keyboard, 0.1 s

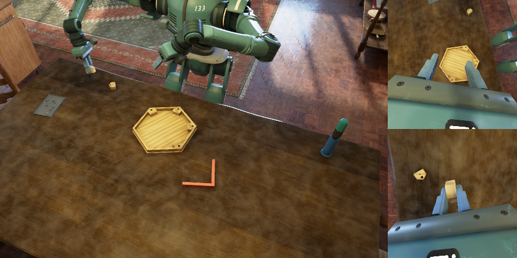R -497 924 1152, 19 95 -26, -10 -24 -96, 19. L -112 686 890, -53 80 27, 69 22 69, 58. Base. Camera 1111, 0 77 64, 100 0 0

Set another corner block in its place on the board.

R> d16 r10 s11 k2 q2 x19 L> a4 f5 w2
